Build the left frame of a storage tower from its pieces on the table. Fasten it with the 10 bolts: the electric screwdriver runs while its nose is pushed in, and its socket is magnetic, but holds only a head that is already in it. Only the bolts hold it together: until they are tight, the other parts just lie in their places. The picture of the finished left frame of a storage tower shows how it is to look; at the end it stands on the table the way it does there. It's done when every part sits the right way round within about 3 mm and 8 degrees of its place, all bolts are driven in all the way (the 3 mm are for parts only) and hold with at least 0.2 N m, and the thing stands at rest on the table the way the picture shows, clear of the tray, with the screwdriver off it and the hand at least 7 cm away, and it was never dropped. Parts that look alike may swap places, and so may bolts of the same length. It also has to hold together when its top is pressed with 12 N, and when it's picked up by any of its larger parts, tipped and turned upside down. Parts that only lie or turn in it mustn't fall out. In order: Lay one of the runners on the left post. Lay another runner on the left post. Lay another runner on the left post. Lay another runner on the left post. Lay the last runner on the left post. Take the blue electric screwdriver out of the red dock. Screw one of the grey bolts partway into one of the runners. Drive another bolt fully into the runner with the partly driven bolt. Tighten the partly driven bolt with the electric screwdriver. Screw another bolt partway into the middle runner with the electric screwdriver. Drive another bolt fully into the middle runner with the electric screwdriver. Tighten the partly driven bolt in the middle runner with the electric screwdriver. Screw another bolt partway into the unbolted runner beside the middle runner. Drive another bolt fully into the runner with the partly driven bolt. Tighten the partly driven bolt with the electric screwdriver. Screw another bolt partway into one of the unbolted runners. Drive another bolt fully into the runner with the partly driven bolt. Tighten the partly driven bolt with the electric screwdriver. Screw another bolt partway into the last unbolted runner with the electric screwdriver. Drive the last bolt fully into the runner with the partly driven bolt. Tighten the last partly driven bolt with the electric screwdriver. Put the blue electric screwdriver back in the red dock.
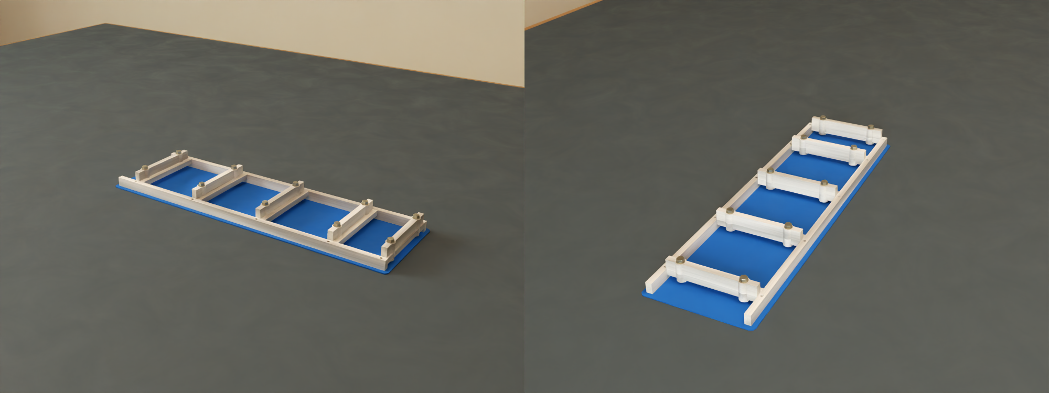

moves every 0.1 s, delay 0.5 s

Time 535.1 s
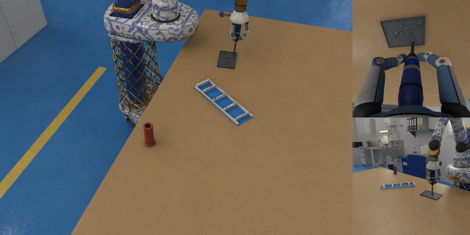C544 R581728630501600496576502565020t500482645i519511645m487508645e530604648

hold
Rm531482474
hold
Rt499529482
Rt499529482
Rt499529482
Rt499529482
Rt499529482
Rt499529482
Rt499529482
Rt499529482
Rt499529482
Rt499529482i466478473
Rt499529482
Rt499529482
Rt499529482
Rt499529482
Rt499529482
Rt499529482
Rt499529482
Rt499529482
Rt499529482
Rt499529482
Rt499529482
Rt499529482
R499499501t499529482
R497500501t499529482
R495500501t499529482
R494501501t499529482
R495501501t499529482
R497502501t499529482
R499501500t499529482
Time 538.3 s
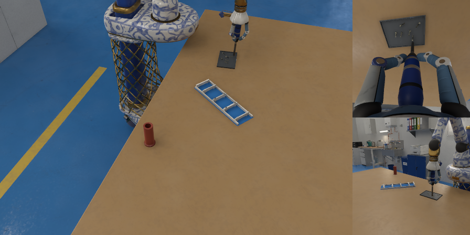C544 R581728630501600496576502565020t500482645i519511645m487508645e530604648

Rt499529482
Rt499529482
Rt499529482
Rt499529482
Rt499529482
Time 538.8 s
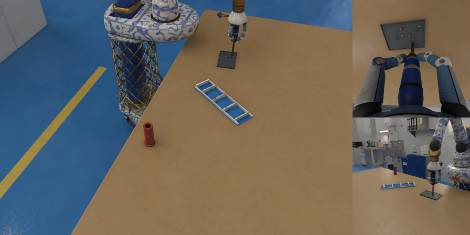C544 R578729631501600496576502565020t500482645i519511645m487508645e529603648

R500500500t499529482
Rt499529482
R501500500t499529482
R501500501t499529482
Rt499529482
R499500500t499529482
Rt499529482
R500500499t499529482
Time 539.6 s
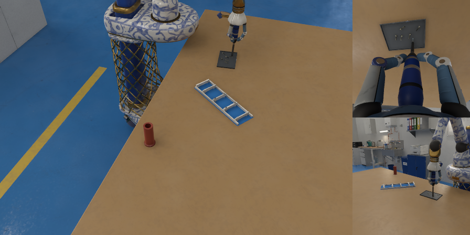C544 R578729630501600496576502565020t500482645i519511645m487508645e529604648

R500500500t499529482
R500501500t499529482
R500499500t499529482
Rt499529482
Rt499529482
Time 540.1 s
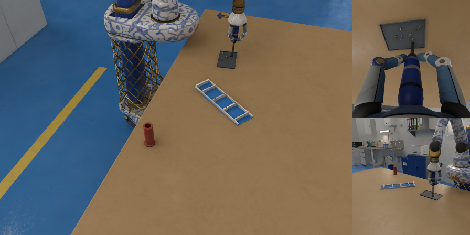C544 R579730631501600496576502565020t500482645i519511645m487508645e530604648

Rt499529482
Rt499529482
Rt499529482
Rt499529482
R500499499500498500500t499529482
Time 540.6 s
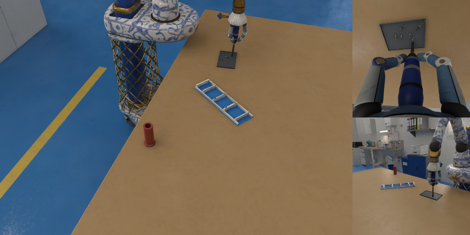C544 R579730630501600496576502565020t500482645i519511645m487508645e530604648

R499500495500496500500t499529482
R499500490500494500500t499529482
R499500485500491500500t499529482
R499500483500489500500t499529482
R499500482500488500500t499529482
R499500481500488499500t499529482
R499500481500488500500t499529482
R499500481500488500500t499529482
R499500482500488500500t499529482
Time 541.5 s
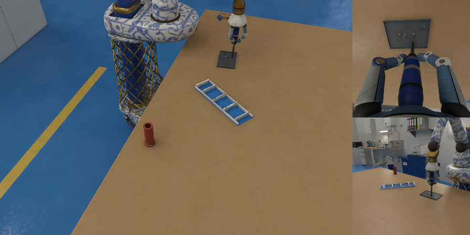C544 R578730628501600496571502570020t500482645i519511645m487508645e529605646

R497500483500487500500t499529482
R495500487499487500500t499529482
R491500492499487500500t499529482
R486500498500486500500t499529482
R483500501500485500500t499529482
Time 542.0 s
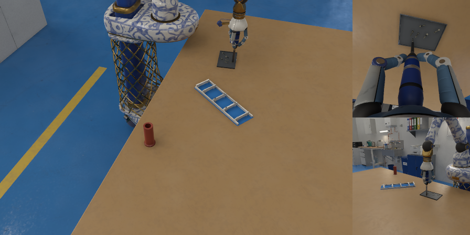C544 R578730617502600497553501585020t500482645i519511645m487508645e527606639

R481500504500484500500t499529482
R481500504500484500500t499529482
R481500503500484500500t499529482
R483500503500486500500t499529482
R487500503500489500500t499529482
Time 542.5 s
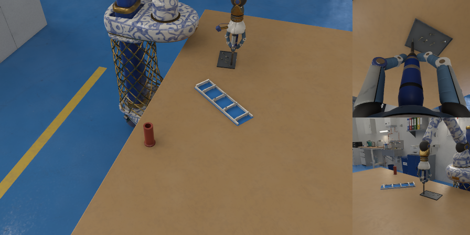C544 R575730612503600498533501594020t500482645i518511645m487508645e523606634

R491500502500493501500t499529482
Rt499529482
Rt499529482
Rt499529482
Rt499529482
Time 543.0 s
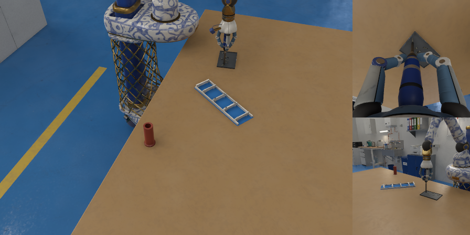C544 R565730613504600498505501600020t500482645i518511645m487508645e516603634

Rt499529482
Rt499529482
Rt499529482
Rt499529482
Rt499529482
Rt499529482
Rt499529482
Rt499529482
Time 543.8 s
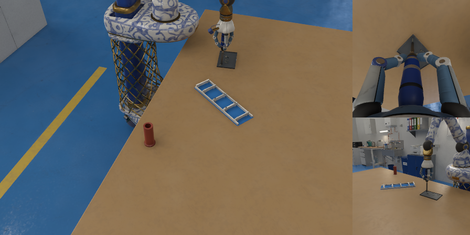C544 R563730614504600499497501600020t500482645i518511645m487508645e515603634

Rt499529482
Rt499529482
Rt499529482
Rt499529482
Rt499529482
Rt499529482
Rt499529482
Rt499529482
Rt499529482
R499500500t499529482
R498500499t499529482
R497500499t499529482
R496500498t499529482
R495500498t499529482
R496499498t499529482
Rt499529482
R499500499t499529482
Rt499529482
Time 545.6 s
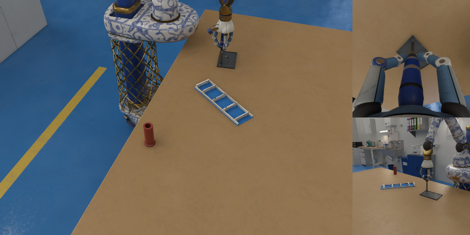C544 R562730614504600499497501600020t500482645i518511645m487508645e515603634

Rt499529482
Rt499529482
R500500500500500500500t499529482e497501496
R500499500t499529482i466477473
R500498500t499529482
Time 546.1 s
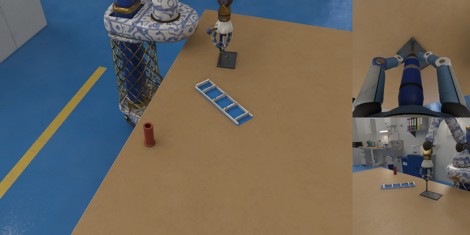C544 R560730613504600499497501600020t500482645i518511645m487508645e514602634

R501496501499500501500t499529482
R503495503498500503500t499529482
R509495506495500507500t499529482
R515497510492500512500t499529482
R520501514489500517500t499529482
R523505516487500520500t499529482
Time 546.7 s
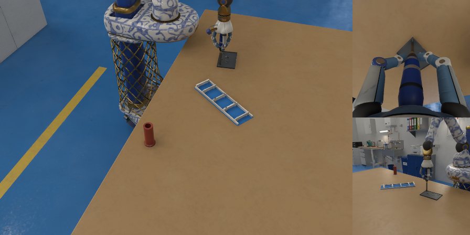C544 R560730613504600499497501600020t500482645i519511645m487508645e513603633

R525509517485500522500t499529482
R525512518484500523500t499529482
R525515517484499523500t499529481
R524517516484499523500t499529481
R522520514484500523500t499529481
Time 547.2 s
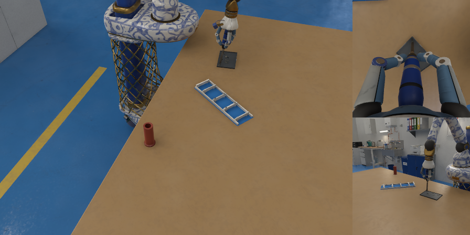C544 R565729617487599489496510599020t500482645i519511645m487508645e523604638

R520521514484500522500t499529482
R517522512486499520500t499529482
R513521509488499518500t499529481
R508518506491500513500t499529481
R504513503494500508500t499529481
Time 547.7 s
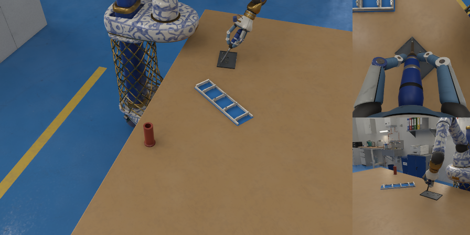C544 R576734623453583468488530595020t500482645i518511645m487508645e553625647

R502508501497499504500t499529482
R501505500t499529482
Rt499529482
Rt499529481
Rt499529481
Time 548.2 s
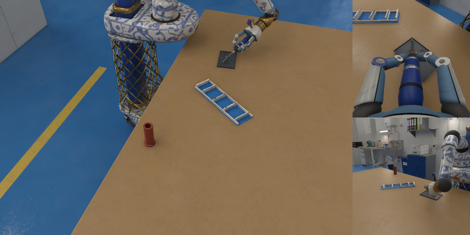C544 R585744629427549452473544586020t500482645i518511645m487508645e571658658

Rt499529482
Rt499529482
Rt499529482
Rt499529481
Rt499529481
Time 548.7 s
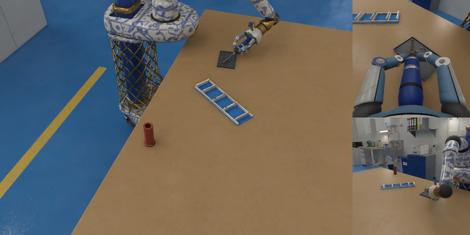C544 R586747629426545450471546584020t500482645i518511645m487508645e572664660

Rt499529482
Rt499529482
Rt499529482
Rt499529481
R500500500t499529481
R500501500t499529482
R500502500t499529482
Rt499529482
Rt499529481
Rt499529481m531481474
Rt499529481
Rt499529481
Rt499529481
Rt499529481
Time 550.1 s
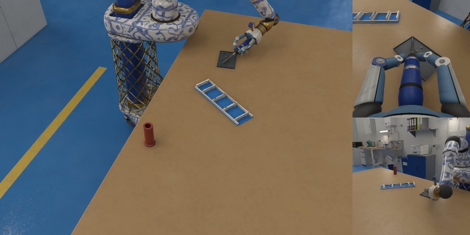C544 R586747629426544450471546584020t500482645i519511645m487508645e572664660

Rt499529481
Rt499529481
Rt499529481
Rt499529481
Rt499529481
Rt499529481
Rt499529481
Rt499529481
Rt499529481
Rt499529481 B499498500
Rt499529481i466478473 B497495500
Rt499529481 B495493500
Rt499529482 B496494500
Rt499529482 B498497500
Rt499529481 B499498500
Rt499529481 B498498500
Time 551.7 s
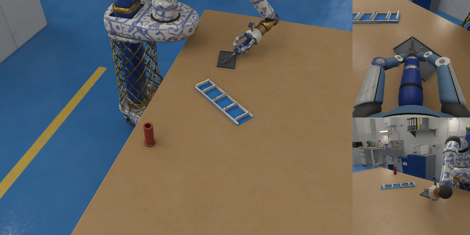C544 R585747629425544450471546584020t500482645i519511645m487508645e572665659

Rt499529481 B498497500
Rt499529482
Rt499529482
Rt499529482
Rt499529481
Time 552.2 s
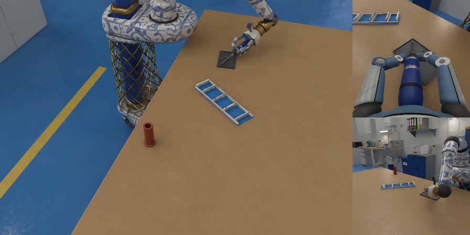C544 R583747627425544450471546584020t500482645i519511645m487508645e570665658

Rt499529481
Rt499529481
Rt499529482
Rt499529482
Rt499529481
Rt499529481
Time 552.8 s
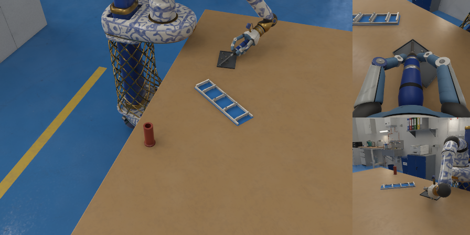C544 R582747627426544450471546584020t500482645i518511645m487508645e569665657

Rt499529481
R500499500500500500500t499529482
Rt499529482
R499500499t499529482
Rt499529482
R499500499499501499500t499529481
R499500499494503496500t499529481
R499500499489506492500t499529482
R499499499486508490500t499529482
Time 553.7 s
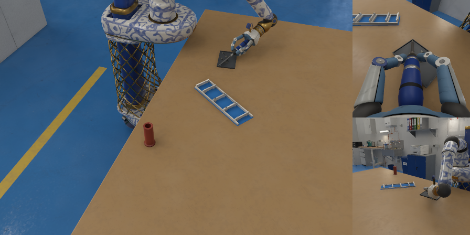C544 R582747627425544450471546584020t500482645i518511645m487508645e569665657

R499499499486508490500t499529482
R499500499486508490500t499529482
R499500499485508490500t499529481
R499500499485509490500t499529481
R499500499485509490500t499529482
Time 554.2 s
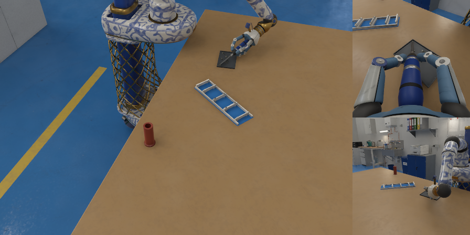C544 R582747627425544450475551582020t500482645i518511645m487508645e569665658

R499499499485508490500t499529482
R499499500485508490500t499529482
R499499499486508490500t499529482
R499500499486508490500t499529482
R499500499485508490500t499529482
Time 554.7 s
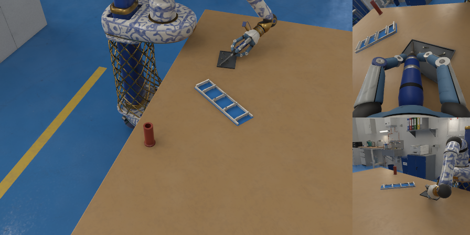C544 R582747627425542449498576565020t500482645i518511645m487508645e570665661

R499500499485508490500t499529482
R499499499486508490500t499529482
R499499500486508490500t499529482
R499499500485509490500t499529482
R499499499485509490500t499529482
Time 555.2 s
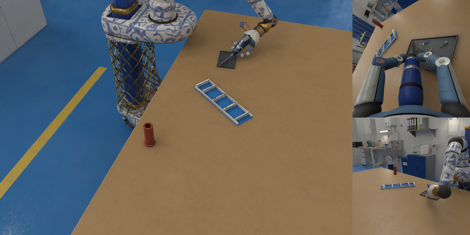C544 R582747626425541448518588544020t500482645i518511645m487508645e570666664

R499499499486508490500t499529482
R499499499486508490500t499529482
R499499500486508490500t499529482
R500499500486508490500t499529482
R499499499485508490500t499529482
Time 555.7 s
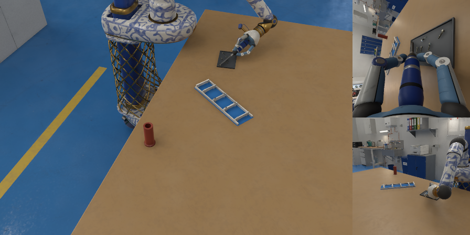C544 R582746627424539448539591512020t500482645i518511645m487508645e570667666

R499499499485508490500t499529482i467477473
R499499499486508491500t499529482
R499499500486508491500t499529482
R499499500486508490500t499529482
R499499500487507491500t499529482
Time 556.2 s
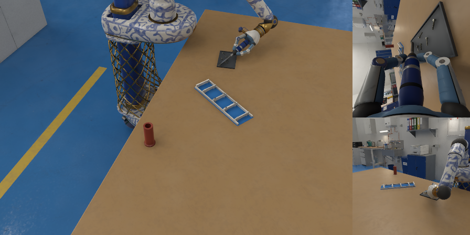C544 R582746627423539449554582482020t500482645i518511645m487508645e570668669

R499498499491504494500t499529482
Rt499529482
R499498500t499529481
Rt499529481
R500499500t499529482
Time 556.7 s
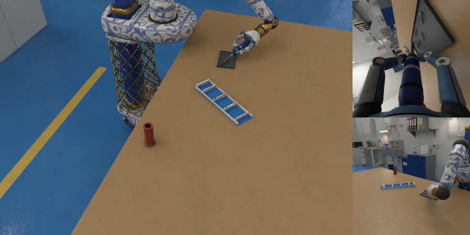C544 R582746627422537450561564453020t500482645i518511645m487508645e570670671

Rt499529482
Rt499529481
Rt499529481
Rt499529482e500502506
Rt499529482
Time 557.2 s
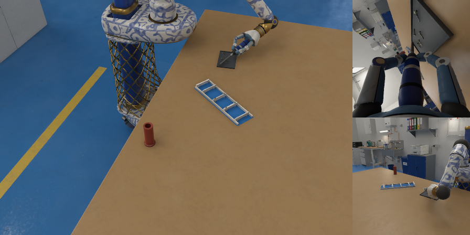C544 R581745627422537450562557446020t500482645i519511645m487508645e570669672

Rt499529481
R501499500t499529481
R503499502t499529482
R504498504t499529482
R505496505t499529482i466478473
R505494506501500499500t499529481
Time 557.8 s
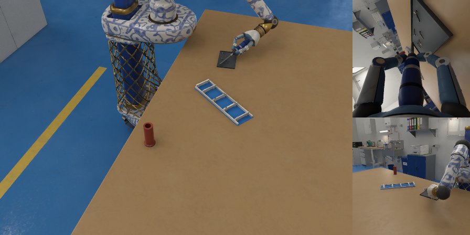C544 R581745627422537450562557446020t500482645i519511645m487508645e570670673

R505491508502500497500t499529482
R503486507503500495500t499529482
R499481503506500490500t499529482
R495477499510500485500t499529482
R490474494513501481500t499529482
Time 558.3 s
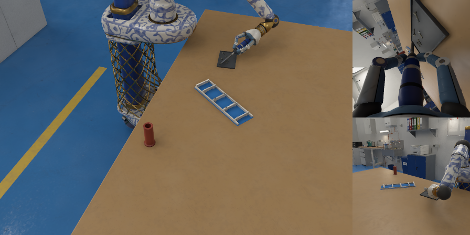C544 R583745628422537450562557446020t500482645i519511645m487508645e570671673

R486473491514501479500t499529482
R483474489515500478500t499529482
R481476489515500478500t499529482
R479478488515500478500t499529482
R478480487515500478500t499529482
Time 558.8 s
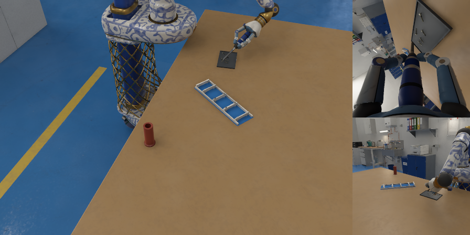C544 R584738630428552453570552451020t500482645i519511645m487508645e567654674

R478483486515501478500t499529482
R478485486515501479500t499529482
R480489486513500481500t499529482
R483492488511500484500t499529482
R488495491508500489500t499529482
